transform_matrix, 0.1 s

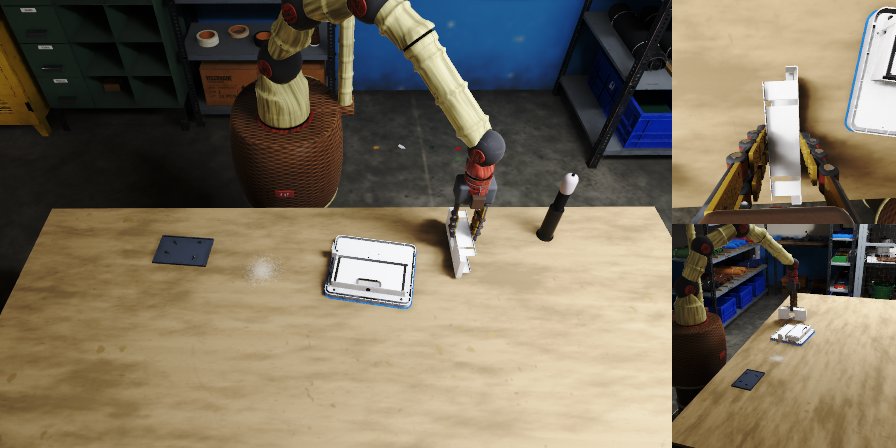R 472 504 851, 1 0 -100, 0 -100 0, 40. Base. Camera 1373 171 1893, -66 0 -75, 0 100 0
matrix: 1.000 0.001 0.014 0.472 0.001 -1.000 -0.002 0.504 0.014 0.002 -1.000 0.851; gripper: 0.040
base: 0.000 0.000 0.000

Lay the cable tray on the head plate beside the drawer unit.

matrix: 0.984 0.131 0.118 0.479 0.132 -0.991 -0.002 0.505 0.117 0.018 -0.993 0.879; gripper: 0.031
